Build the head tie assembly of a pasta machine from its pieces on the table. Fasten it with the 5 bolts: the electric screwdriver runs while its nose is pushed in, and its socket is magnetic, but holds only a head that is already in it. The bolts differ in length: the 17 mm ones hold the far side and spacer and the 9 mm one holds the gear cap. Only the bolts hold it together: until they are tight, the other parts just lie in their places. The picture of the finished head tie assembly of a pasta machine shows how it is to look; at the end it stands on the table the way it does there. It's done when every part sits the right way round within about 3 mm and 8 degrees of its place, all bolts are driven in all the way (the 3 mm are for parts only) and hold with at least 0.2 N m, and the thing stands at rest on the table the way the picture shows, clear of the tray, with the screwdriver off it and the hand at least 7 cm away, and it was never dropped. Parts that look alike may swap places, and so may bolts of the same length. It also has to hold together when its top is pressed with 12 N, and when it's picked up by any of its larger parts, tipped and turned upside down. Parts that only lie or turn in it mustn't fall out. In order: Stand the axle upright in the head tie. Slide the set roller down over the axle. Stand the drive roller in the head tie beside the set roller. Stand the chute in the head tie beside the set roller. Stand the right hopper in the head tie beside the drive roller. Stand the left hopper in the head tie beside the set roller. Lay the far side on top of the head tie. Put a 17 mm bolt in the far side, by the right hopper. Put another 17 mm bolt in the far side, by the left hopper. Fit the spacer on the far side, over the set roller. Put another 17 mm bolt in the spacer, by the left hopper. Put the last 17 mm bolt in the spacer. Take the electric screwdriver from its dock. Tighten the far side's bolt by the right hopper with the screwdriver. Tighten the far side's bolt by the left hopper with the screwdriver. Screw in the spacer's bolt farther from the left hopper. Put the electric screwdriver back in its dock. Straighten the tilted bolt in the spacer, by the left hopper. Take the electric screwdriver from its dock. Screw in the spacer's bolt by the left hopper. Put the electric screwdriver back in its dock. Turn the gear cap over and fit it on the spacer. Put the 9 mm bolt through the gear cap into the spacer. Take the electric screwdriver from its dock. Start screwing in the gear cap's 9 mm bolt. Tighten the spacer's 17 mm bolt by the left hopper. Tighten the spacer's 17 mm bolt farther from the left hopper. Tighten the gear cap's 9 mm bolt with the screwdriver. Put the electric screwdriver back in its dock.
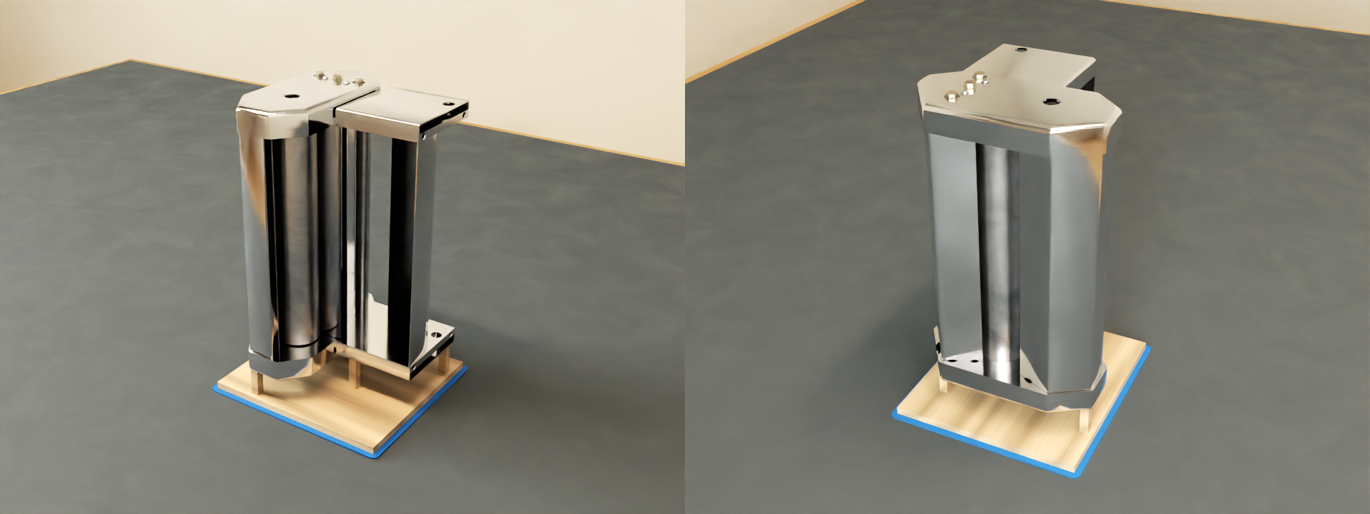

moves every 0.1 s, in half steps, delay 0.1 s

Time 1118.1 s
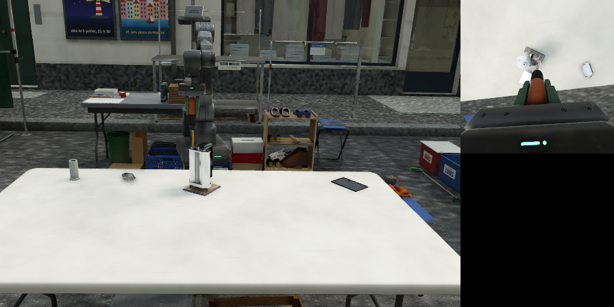C518 R462597695501600500400501502030e470515784

R500498502
hold
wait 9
R500502504
R500492504
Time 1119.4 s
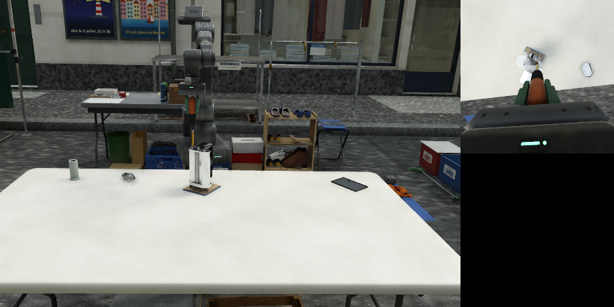C518 R463597695501600500400501502030e470515784

R502478506
R509476519
R518482535
R518494533
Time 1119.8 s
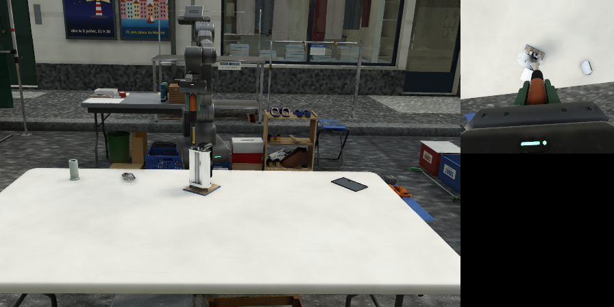C518 R464594697500600502400500502030e470515786

R512504523
R505504512
hold
hold
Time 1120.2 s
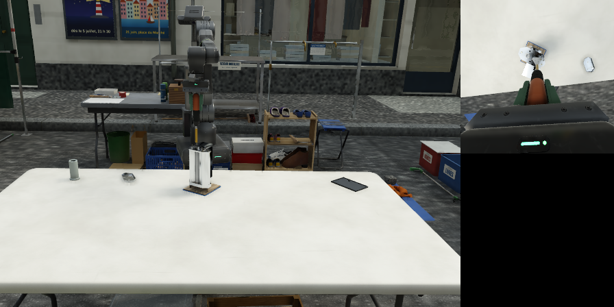C518 R466594701500600501400500502030e470513791

R500498502
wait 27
R502500502
hold
R502502502
R500502502
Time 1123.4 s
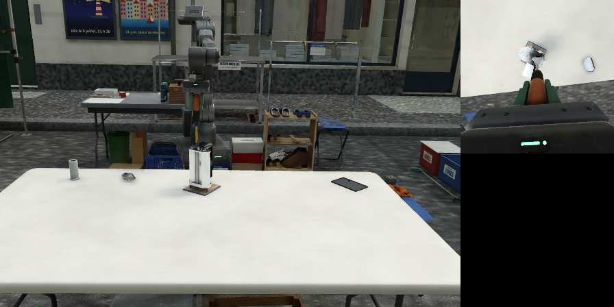C518 R466595701500600501400500502030e470513791

R500502502
R500498502
hold
hold
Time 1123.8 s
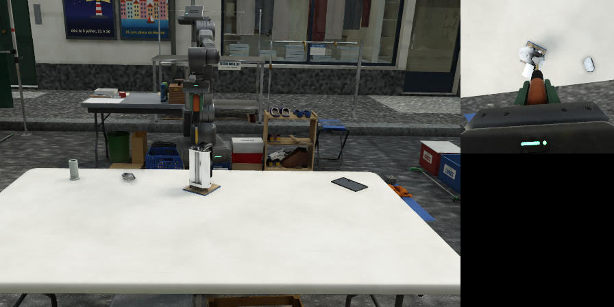C518 R466595701500600501400500502030e470513790

hold
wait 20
R502500502
hold
R500500504
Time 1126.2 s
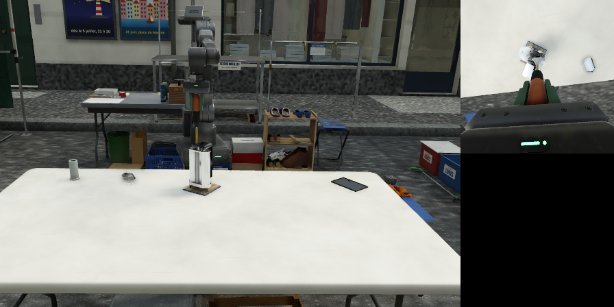C518 R467595701500600501400500502030e470513791

hold
R498500504
R498500502
R498500500
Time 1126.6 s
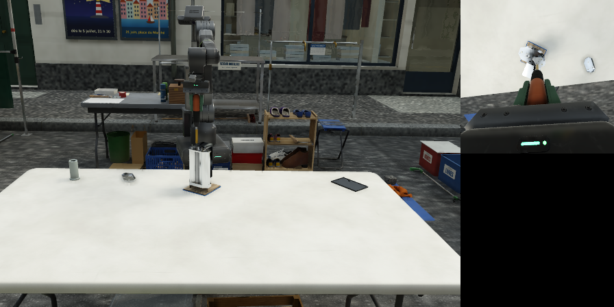C518 R466595702500600501400500502030e470513791

R500498498
R502500498
R502500498498500500500
R502498502
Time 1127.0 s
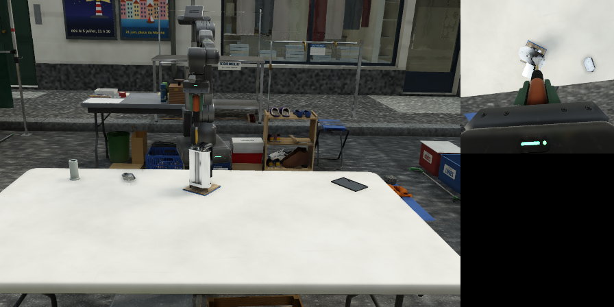C518 R466595701500600502400500502030e470514790

R500498504
hold
R500498502
hold
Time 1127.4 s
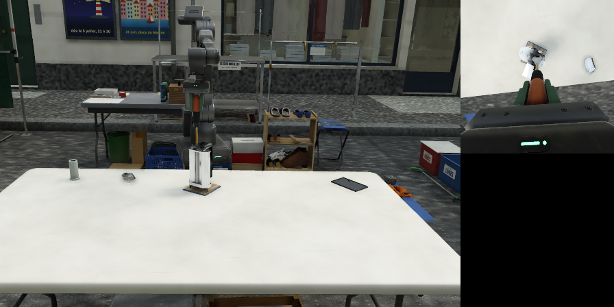C518 R466596702500600501400500502030e470513791

hold
hold
hold
hold
hold
hold
hold
hold
hold
hold
hold
hold
hold
hold
hold
hold
hold
hold
hold
R500500502
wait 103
R500506500
R500516500
R500518502
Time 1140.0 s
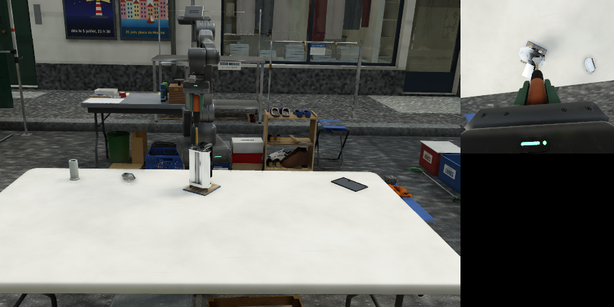C518 R467596702500600501400500502030e470514790

hold
hold
R500512500
hold
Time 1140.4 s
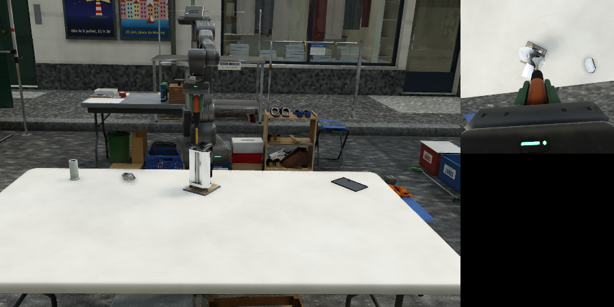C518 R466597702500600501400500502030e470513790

hold
hold
hold
hold
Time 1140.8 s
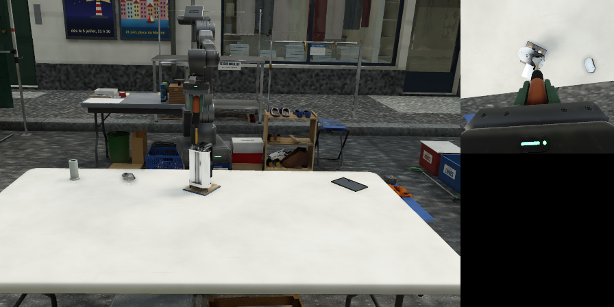C518 R466597702500600501400500502030e470514790

hold
hold
hold
hold
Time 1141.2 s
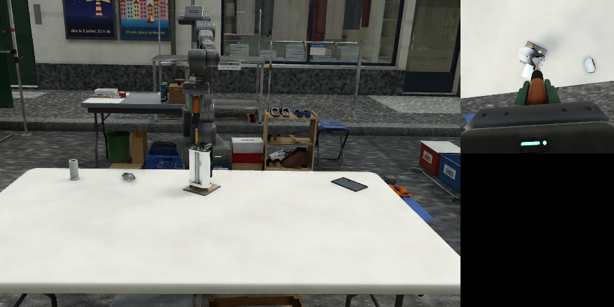C518 R466597702500600501400500502030e470514790

hold
hold
hold
hold
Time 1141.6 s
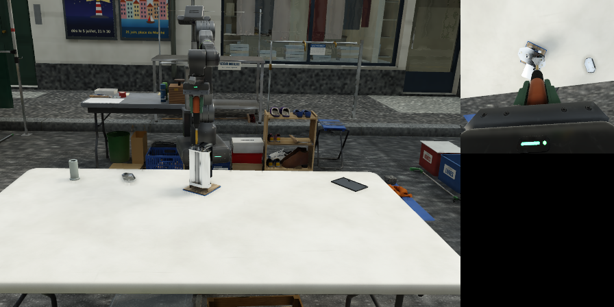C518 R466597702500600501400500502030e470514790

hold
hold
hold
hold
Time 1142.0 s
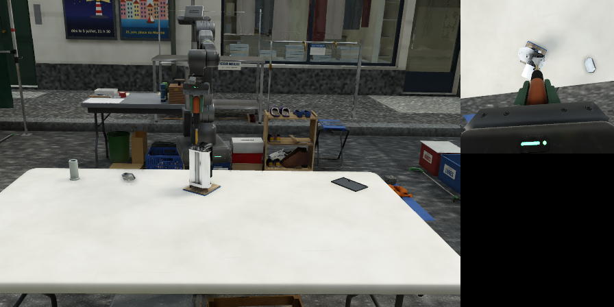C518 R466597702500600501400500502030e470514790

hold
hold
hold
hold
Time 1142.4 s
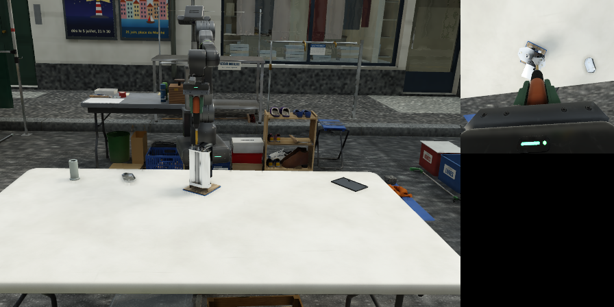C518 R466597702500600501400500502030e470514790

hold
hold
hold
hold
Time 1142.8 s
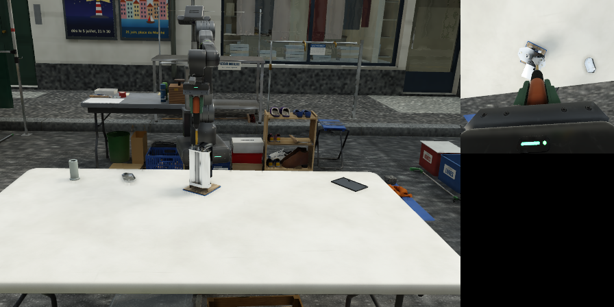C518 R466597702500600501400500502030e470514790

R500504500
R500500500
R500498502
R500498502
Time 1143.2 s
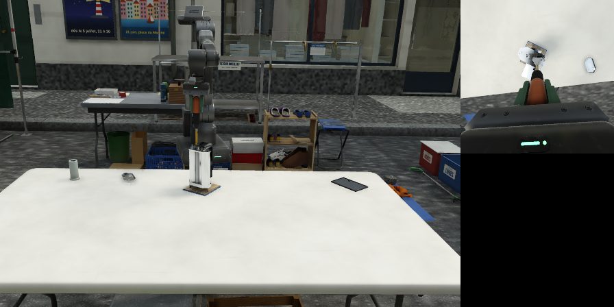C518 R466597702500600501400500502030e470514790

hold
hold
hold
hold
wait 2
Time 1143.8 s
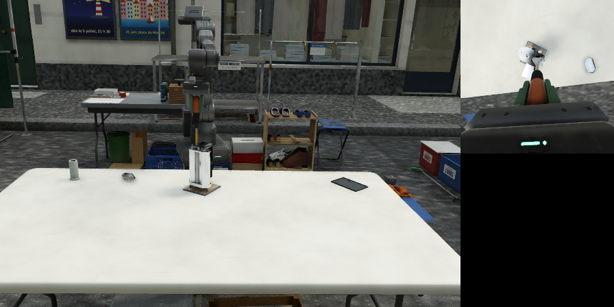C518 R466597702500600501400500502030e470514790

hold
hold
hold
hold
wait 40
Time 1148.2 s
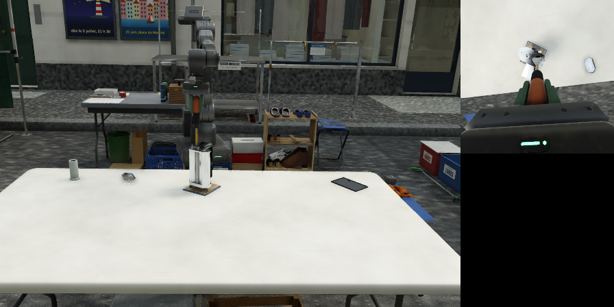C518 R466597702500600501400500502030e470514790

hold
hold
hold
hold
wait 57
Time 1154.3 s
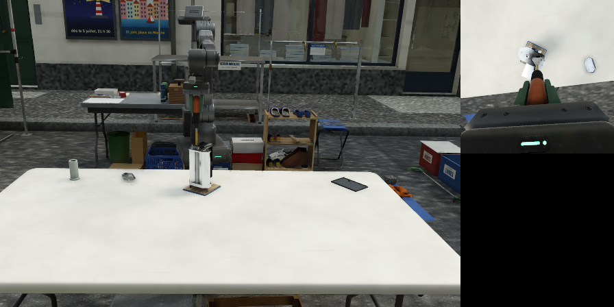C518 R466597702500600501400500502030e470514790

hold
hold
hold
hold
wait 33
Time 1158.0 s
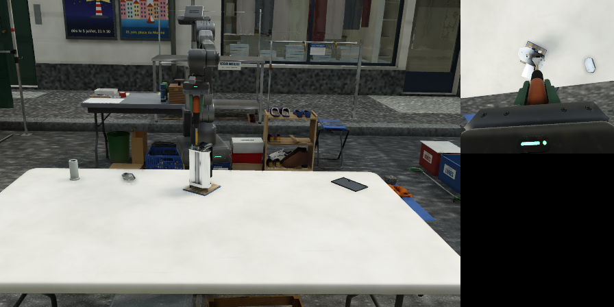C518 R466597702500600501400500502030e470514790

R502502502
R500510502
R500518502
hold
hold
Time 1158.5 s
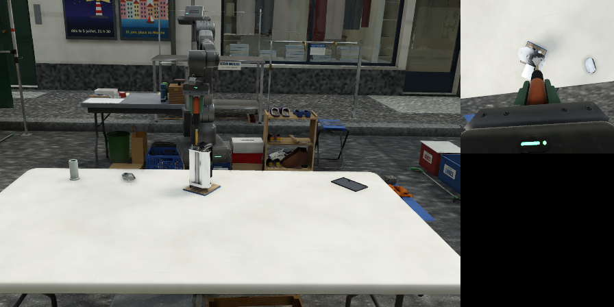C518 R466598702500600501400500502030e470513790

hold
hold
hold
hold
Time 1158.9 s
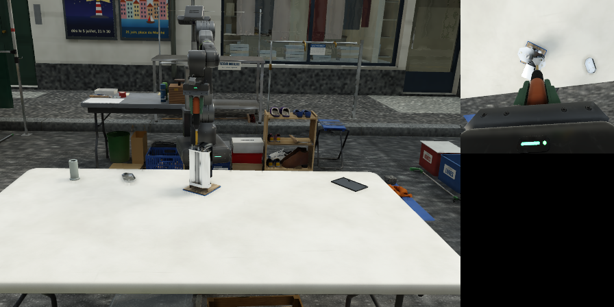C518 R466598702500600501400500502030e470514790

hold
hold
R500504500
R502502500
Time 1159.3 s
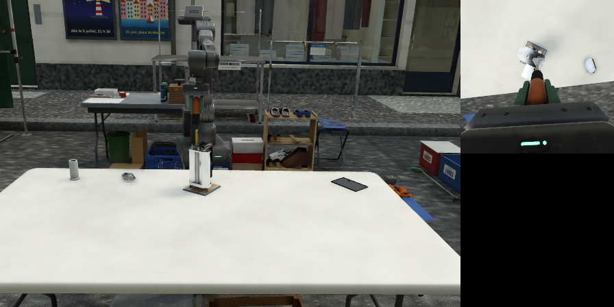C518 R466598702500600501400500502030e470514790

R502498500
R500496502
hold
hold
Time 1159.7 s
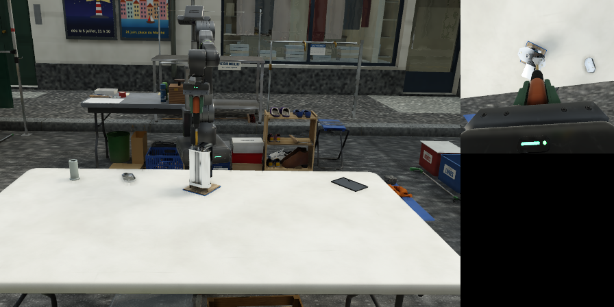C518 R466597702500600501400500502030e470514790

hold
hold
hold
hold
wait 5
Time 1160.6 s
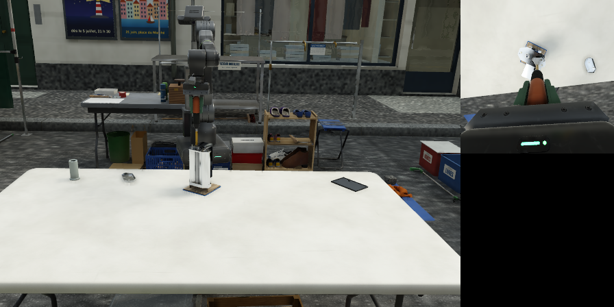C518 R466597702500600501400500502030e470514790

hold
hold
hold
hold
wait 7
